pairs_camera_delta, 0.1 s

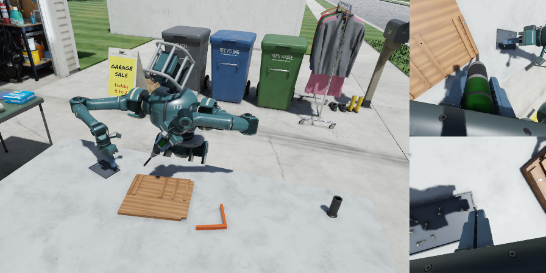R -483 148 1426, 20 87 45, 83 10 -55, 2. L -207 45 1257, -59 60 54, -55 -79 29, 35. Base. Camera 930, 4 -86 -51

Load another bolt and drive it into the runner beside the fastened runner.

R: position x=+31 y=+1 z=-14 rotation rx=+2.5 ry=+18.5 rz=+1.3 grip=-2 | L: position x=+0 y=-1 z=+0 rotation rx=+0.0 ry=-0.1 rz=+0.1 grip=-35 | base forward=+0 left=+0 turn_left=+0.0
